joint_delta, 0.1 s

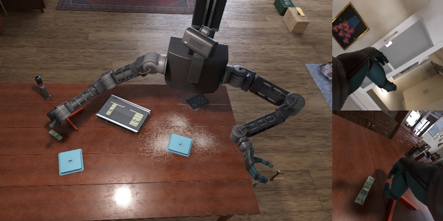R joints -1 54 22 74 10 -96 88, 330 -798 80, -2 -4 -100, -48 -88 5, 8, tips 17 31 106, 18 63 108, 6 44 74, -10 40 66. L joints 94 67 -103 126 -5 -86 8, 577 389 375, 42 91 0, -91 42 0, 75, tips 15 -2 125, 21 -92 126, 4 -92 125, -12 -92 122. Torso joints 406. Base. Camera 1093 -94 1419, -60 -2 -80, -14 99 8

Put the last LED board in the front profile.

R501494492493492510507501t500500500i500500500m500500500r500500500 L500500500500500500500501t500500500i500500500m500500500r500500500 B500500500
